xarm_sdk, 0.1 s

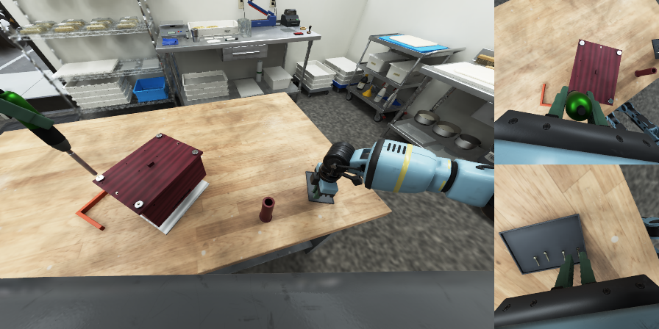R 491 -273 791, 0 -1 -100, -99 14 0, 13. L 458 414 1157, 37 -21 -90, -50 -87 0, 32. Base. Camera 170 -1 1351, 64 -1 -77, -1 -100 0
right.set_servo_cartesian([490.5, -272.9, 791.0, -179.9, -0.3, -98.0])
right.set_gripper_position(100)
left.set_servo_cartesian([457.8, 413.9, 1157.4, -179.9, -25.4, -30.1])
left.set_gripper_position(250)
base.move(0.0, 0.0, 0.0)

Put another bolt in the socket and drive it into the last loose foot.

right.set_servo_cartesian([490.4, -273.1, 791.0, -179.9, -0.3, -98.0])
left.set_servo_cartesian([457.8, 414.9, 1157.4, -179.9, -25.5, -30.1])
left.set_gripper_position(0)
base.move(0.0, 0.1, 0.0)
